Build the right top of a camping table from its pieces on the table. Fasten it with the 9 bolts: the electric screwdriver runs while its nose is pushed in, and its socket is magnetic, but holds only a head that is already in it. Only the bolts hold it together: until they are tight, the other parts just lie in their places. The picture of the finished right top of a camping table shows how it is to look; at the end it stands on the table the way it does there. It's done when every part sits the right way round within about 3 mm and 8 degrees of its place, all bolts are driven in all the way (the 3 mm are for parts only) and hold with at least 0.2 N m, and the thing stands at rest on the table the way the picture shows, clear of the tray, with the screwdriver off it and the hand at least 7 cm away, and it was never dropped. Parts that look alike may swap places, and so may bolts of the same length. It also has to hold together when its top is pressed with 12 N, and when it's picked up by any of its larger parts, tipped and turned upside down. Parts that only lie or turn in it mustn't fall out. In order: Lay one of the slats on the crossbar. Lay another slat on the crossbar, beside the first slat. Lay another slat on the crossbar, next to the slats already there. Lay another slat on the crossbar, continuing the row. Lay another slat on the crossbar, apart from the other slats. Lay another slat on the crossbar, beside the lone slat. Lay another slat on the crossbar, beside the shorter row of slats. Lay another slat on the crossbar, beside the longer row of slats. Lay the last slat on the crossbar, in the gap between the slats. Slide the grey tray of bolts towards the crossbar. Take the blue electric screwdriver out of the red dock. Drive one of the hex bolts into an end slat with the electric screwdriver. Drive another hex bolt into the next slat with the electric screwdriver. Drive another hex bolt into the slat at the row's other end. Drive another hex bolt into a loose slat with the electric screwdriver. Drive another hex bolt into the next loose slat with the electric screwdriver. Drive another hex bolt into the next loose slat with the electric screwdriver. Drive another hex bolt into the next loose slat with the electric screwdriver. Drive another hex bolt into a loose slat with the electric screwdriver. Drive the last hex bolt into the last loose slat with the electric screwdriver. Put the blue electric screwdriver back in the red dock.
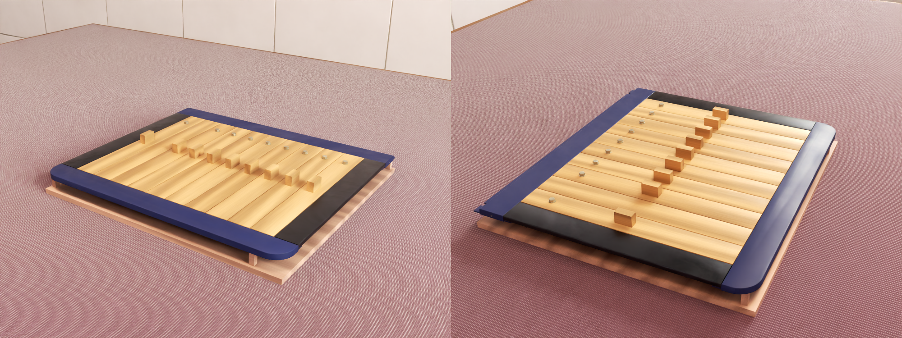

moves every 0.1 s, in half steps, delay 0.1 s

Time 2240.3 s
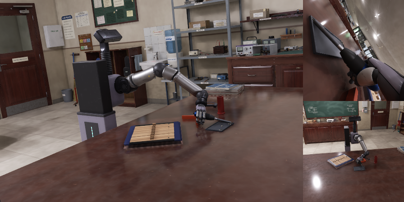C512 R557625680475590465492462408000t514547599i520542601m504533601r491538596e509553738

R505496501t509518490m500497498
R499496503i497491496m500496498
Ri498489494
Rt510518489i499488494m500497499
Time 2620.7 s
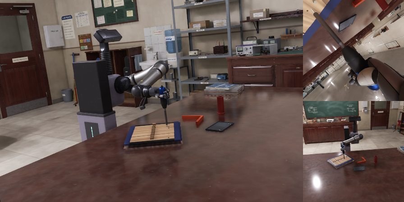C512 R509578649529504404596502529000t512550597i518540599m504530599r491538595e511550743

hold
hold
hold
hold
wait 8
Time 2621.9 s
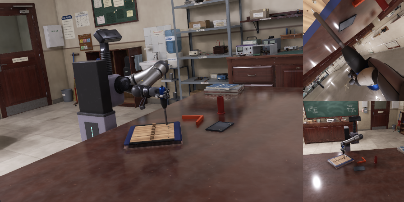C512 R509578649529504404596502529000t512550597i518540599m504530599r491538595e511550743

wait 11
R501500502
R503502498498500501500
R507506496
R506506494
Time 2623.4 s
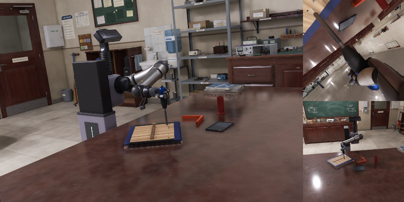C512 R509578648529503404596503529000t512550597i518540599m504530599r491538595e511550743

R506506494498500501500
R506506494
hold
R503502501
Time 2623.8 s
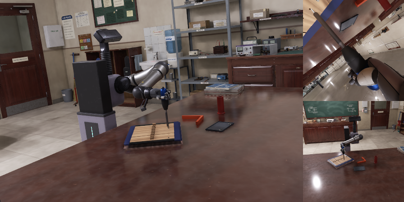C512 R510580647529502404596504529000t512550597i518540599m504530599r491538595e511551742

hold
R500500504
hold
R499500503
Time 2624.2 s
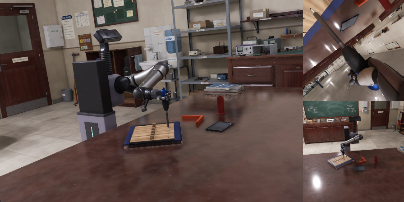C512 R511580647529502404596504529000t512550597i518540599m504530599r491538595e511552741

hold
hold
R499498503
hold
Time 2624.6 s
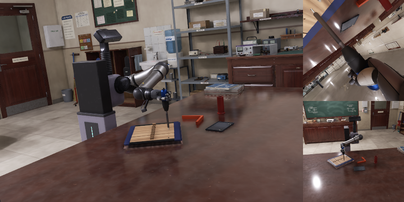C512 R511581646529502404596504529000t512550597i518540599m504530599r491538595e511552741

R499500503
R500500504
R500500504
R500500504
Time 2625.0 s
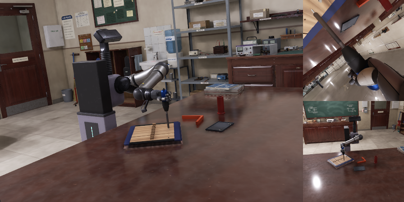C512 R511581647529502404596504529000t512550597i518540599m504530599r491538595e511552741

hold
R499500503
hold
R498500501
R498500501
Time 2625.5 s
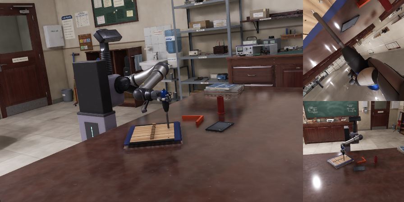C512 R511582647529502404596504529000t512550597i518540599m504530599r491538595e511552741

hold
R501500502
hold
hold
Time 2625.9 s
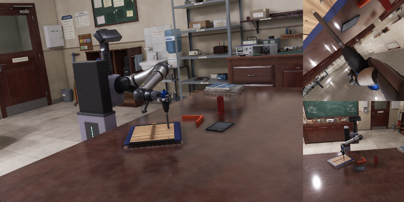C512 R511582646529502404596504529000t512550597i518540599m504530599r491538595e511552741

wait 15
R499498503
R499502503
R499506503
R499508503
R499508503
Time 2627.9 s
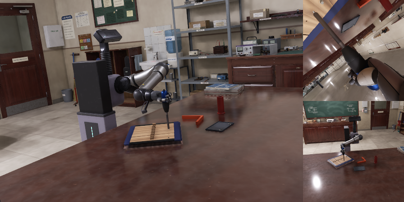C512 R511583646529502404596504529000t512550597i518540599m504530599r491538595e511553741

hold
hold
hold
R499506503
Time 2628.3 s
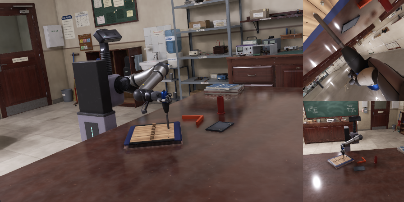C512 R511583646529502404596504529000t512550597i518540599m504530599r491538595e511553741

hold
hold
hold
R501506502
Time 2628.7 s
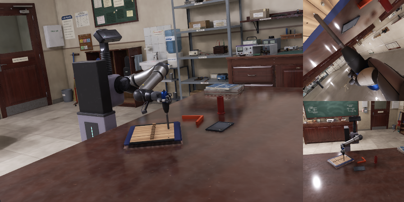C512 R511583646529502404596504529000t512550597i518540599m504530599r491538595e511553740

hold
hold
R499506503
hold
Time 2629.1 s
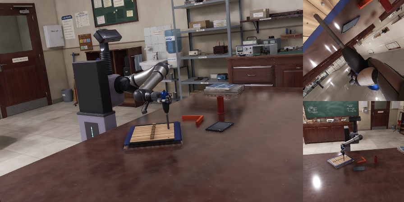C512 R511583646529503404596504529000t512550597i518540599m504530599r491538595e511553740

R499506503
hold
hold
R499506503
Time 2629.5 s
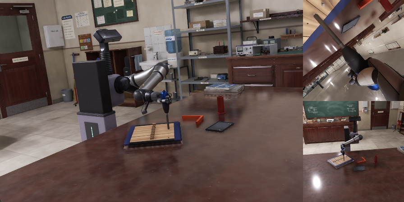C512 R511584646529502404596504529000t512550597i518540599m504530599r491538595e511553740

hold
R499506503
hold
Rt509513493
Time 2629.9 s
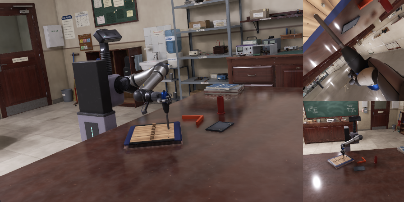C512 R511584646529502404596504529000t512550597i518540599m504530599r491538595e511553740

R500506500
hold
R499506503
R499506503
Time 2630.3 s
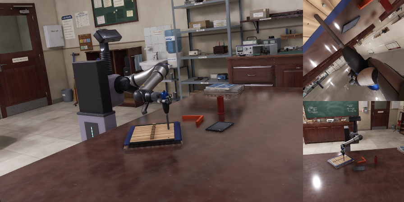C512 R511584646529503404596504529000t512550597i518540599m504530599r491538595e511553740

hold
hold
R499506503
hold
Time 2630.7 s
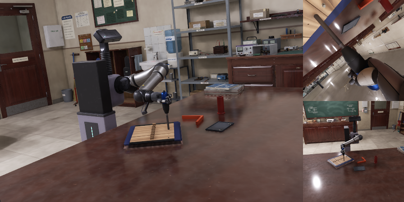C512 R511584646529503404596504529000t512550597i518540599m504530599r491538595e511553740

R499506503
hold
hold
R501506502
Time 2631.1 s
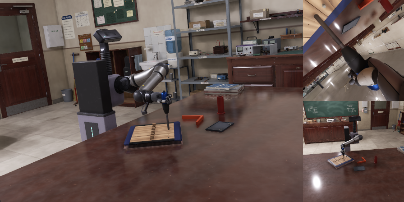C512 R511584646529503404596504529000t512550597i518540599m504530599r491538595e511553740

hold
hold
R499506503
hold
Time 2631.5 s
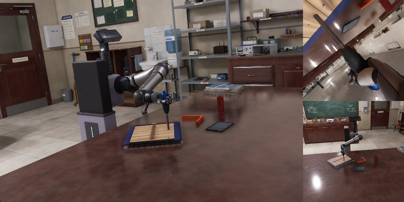C512 R511584646529503404596504529000t512550597i518540599m504530599r491538595e511553740

R499506503
hold
hold
hold
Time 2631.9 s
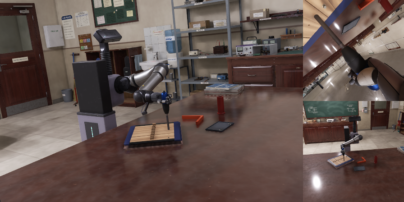C512 R511585646529503404596504529000t512550597i518540599m504530599r491538595e511553740

hold
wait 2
Re433408481
hold
hold
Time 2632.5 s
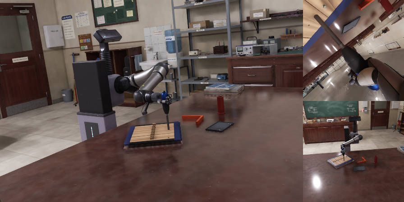C512 R511585647529503404596504529000t512550597i518540599m504530599r491538595e510551740

hold
R498506501
hold
hold
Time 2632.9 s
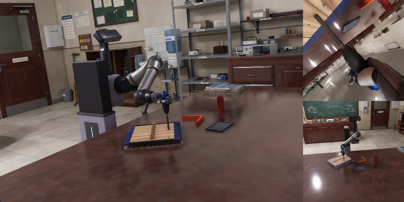C512 R511585646529502404596504529000t512550597i518540599m504530599r491539595e503542738

hold
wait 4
R501500502
R501494502
R501488502
